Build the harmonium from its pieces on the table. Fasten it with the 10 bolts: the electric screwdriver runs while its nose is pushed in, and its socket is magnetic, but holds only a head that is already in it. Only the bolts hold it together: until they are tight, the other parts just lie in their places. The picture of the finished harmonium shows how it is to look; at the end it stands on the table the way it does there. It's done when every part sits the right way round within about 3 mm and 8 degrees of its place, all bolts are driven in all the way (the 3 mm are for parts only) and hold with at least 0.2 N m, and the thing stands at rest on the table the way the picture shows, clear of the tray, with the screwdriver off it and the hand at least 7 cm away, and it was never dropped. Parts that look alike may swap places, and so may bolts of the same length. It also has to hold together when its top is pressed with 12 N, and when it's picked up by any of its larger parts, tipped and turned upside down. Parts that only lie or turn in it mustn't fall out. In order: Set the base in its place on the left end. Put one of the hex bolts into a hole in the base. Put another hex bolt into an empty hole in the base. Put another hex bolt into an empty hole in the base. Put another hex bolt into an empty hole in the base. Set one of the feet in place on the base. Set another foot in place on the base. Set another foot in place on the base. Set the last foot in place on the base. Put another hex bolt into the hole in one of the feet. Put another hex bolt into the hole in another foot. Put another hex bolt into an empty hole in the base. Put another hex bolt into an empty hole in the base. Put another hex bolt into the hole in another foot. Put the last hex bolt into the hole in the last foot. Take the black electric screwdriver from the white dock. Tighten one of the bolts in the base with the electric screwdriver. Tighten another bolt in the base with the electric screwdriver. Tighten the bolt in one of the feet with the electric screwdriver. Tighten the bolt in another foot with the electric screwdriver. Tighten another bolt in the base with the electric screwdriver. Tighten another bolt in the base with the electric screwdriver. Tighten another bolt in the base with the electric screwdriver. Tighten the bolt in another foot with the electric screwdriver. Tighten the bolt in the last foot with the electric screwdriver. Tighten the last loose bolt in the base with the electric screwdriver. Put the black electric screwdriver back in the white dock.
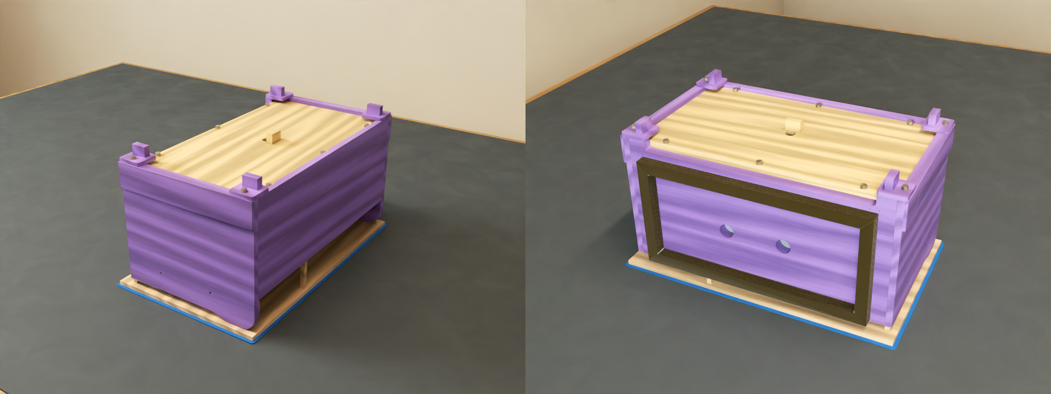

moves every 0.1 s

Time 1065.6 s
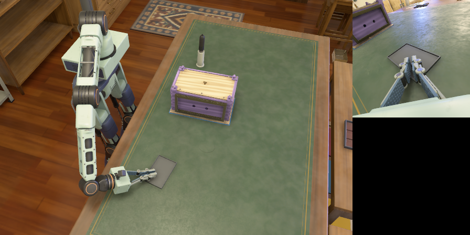C550 R469803421584537540543499410006e410717457

R500496500
R501488501500499502500
R502480502500498503500
R503470506499496505500e514451493
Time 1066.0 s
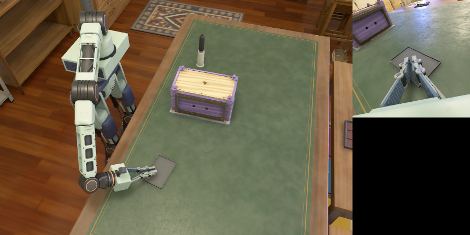C550 R470796421582540541545500411006e411709455

R503462510498495508500
R503458516497493511500
R504458521495490512500
R506463528494487512500
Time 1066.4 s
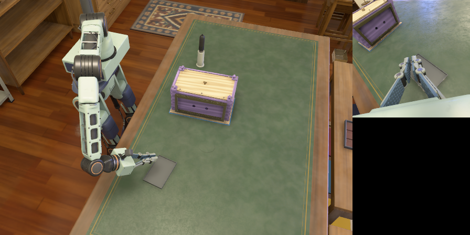C550 R472779429570555546554502416006e421680456

R508467533494486513500
R508472536493485512500e535446525
R508474538492484511500
R508477542492483511500
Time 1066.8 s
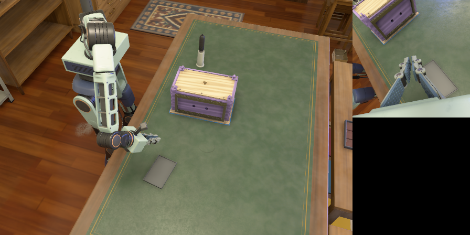C550 R475767446548571551570503429006e435655467

R509480546491482510500
R511482547490480508500
R510484546490479507500
R510486547491478506500
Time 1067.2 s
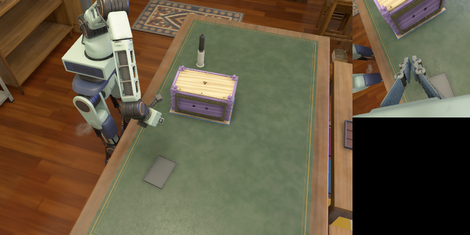C550 R480759467524584549588503452006e445637485

R511488549490477505500
R512490548490476504500
R513491546490476503500
R512492545490475501500
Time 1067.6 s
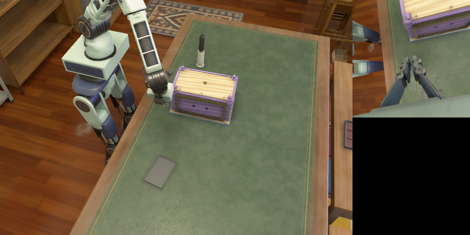C550 R485755488503592540599502486006e451625504

R510493546491474500500
R509495548491473498500
R508498547491472497500
R509499546491471497500
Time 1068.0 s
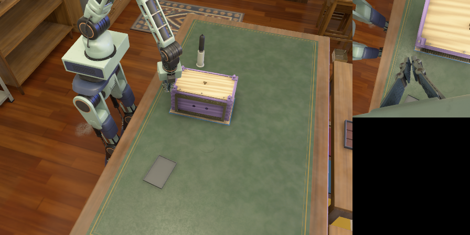C550 R489753509492597525596500529006e450617521

R510499545492472496500
R511499546493472495500
R513498546494472494500
R514499547495471493500
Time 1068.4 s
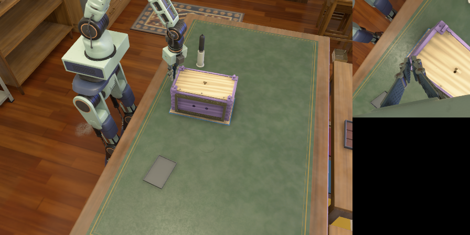C550 R493753530493599510575499567006e448614534

R513500547495471493500
R512502546495472493500
R511503546496473493500
R509505540497477493500
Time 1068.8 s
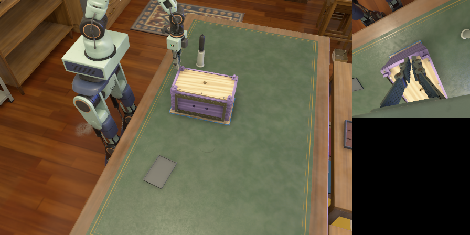C550 R498754550501600501540499592006e447613544

R507507532498482495500
R504509521499488497500
R502510510499494498500
R500509503500498499500
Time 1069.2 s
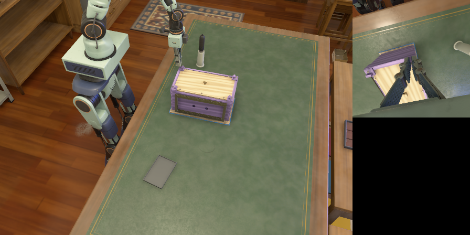C550 R499758558506600499525500597006e450614549

R500506501
R500503500
hold
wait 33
R500501500
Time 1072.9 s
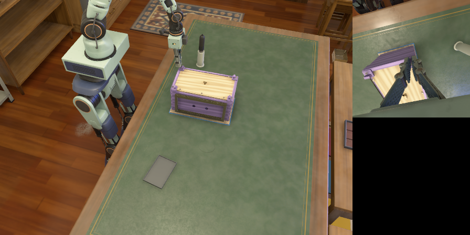C550 R499759558506600500525499597006e451615550

R501502500
R501502500
R501502500
R500502500
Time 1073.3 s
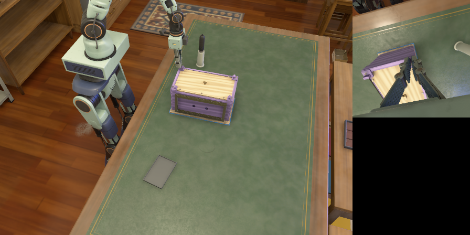C550 R500760558506600500525499597006e452615550

R500503500
hold
R500502500
hold
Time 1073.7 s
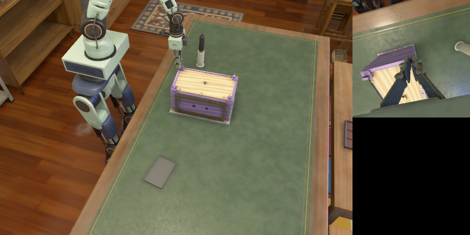C550 R500761558506600500525499597006e453616550

R500502499
R500501500
hold
R499501501
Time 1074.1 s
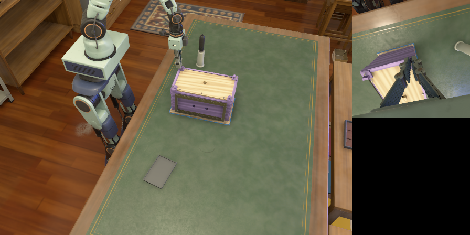C550 R500761558506600500525499597006e453616550

hold
R498501500
hold
R498501499
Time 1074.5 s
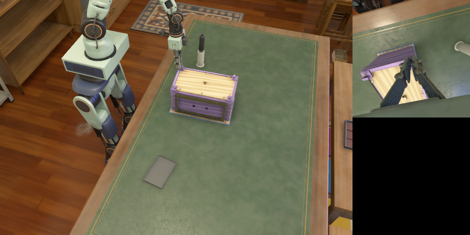C550 R499761558506600499525499597006e452616550

R499501498
R500501498
R502501499
R502500500
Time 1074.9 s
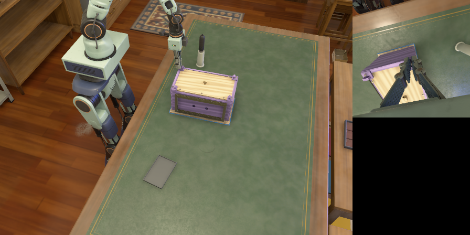C550 R499761558505600500525499597006e453616549

hold
R501500501
R500501501
hold
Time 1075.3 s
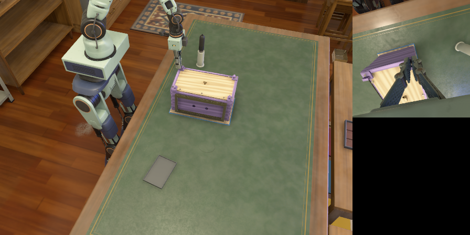C550 R499762558506600500525499597006e453616550

hold
hold
hold
hold
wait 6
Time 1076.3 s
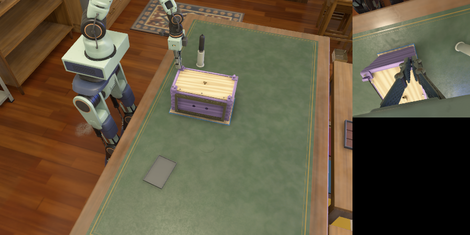C550 R499762558506600500525499597006e453616550

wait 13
R500501500
hold
R500501500
hold
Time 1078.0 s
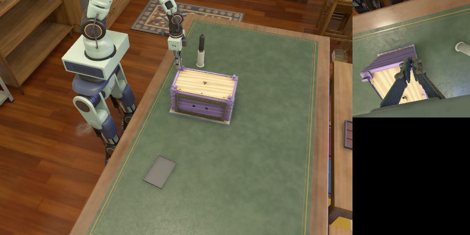C550 R499762558506600500525499597006e453616550

R501501500500500500515
R501501500500500500505
R500500500
hold
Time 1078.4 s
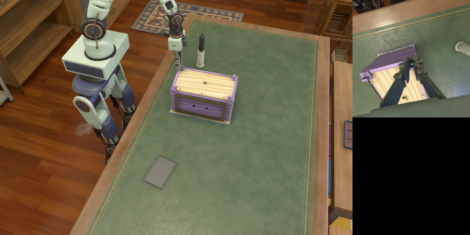C550 R499762558506600500525499597011e453616550

hold
hold
hold
hold
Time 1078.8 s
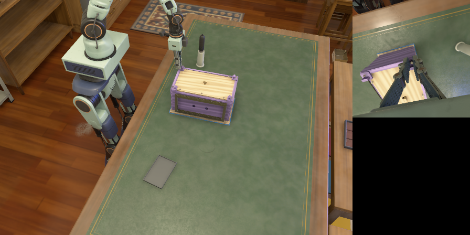C550 R499762558506600500525499597011e453616550

hold
hold
hold
hold
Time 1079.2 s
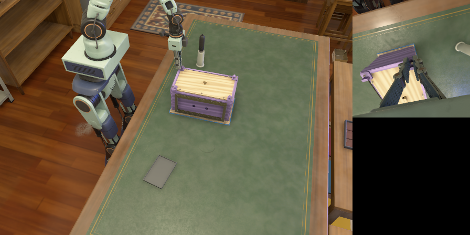C550 R499762558506600500525499597011e453616550

hold
hold
hold
hold
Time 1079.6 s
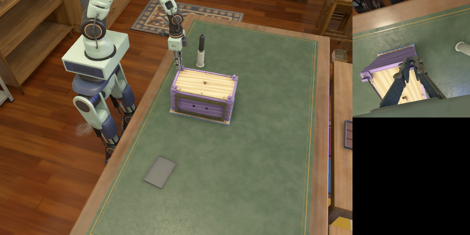C550 R499762558506600500525499597011e453616550

hold
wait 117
R500499500
R500496500
R500491501500499500500
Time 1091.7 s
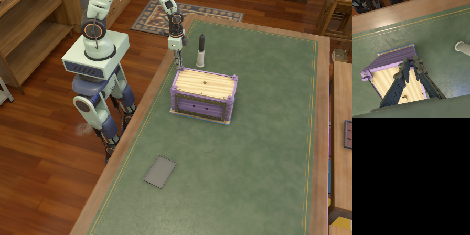C550 R499761558506600500525499597011e453616550

R501485502
R504478506500498500500
R508472513500497501500
R513471521499495502500
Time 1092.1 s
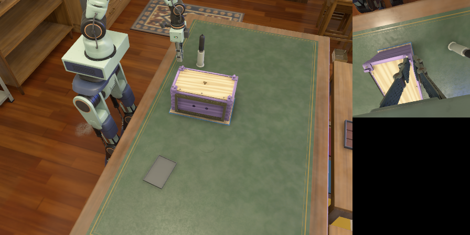C550 R502750562505600500521499598011e446612549

R519473529499494502500
R523478535500493501540
R524484540500493501540
R524489542500493502540
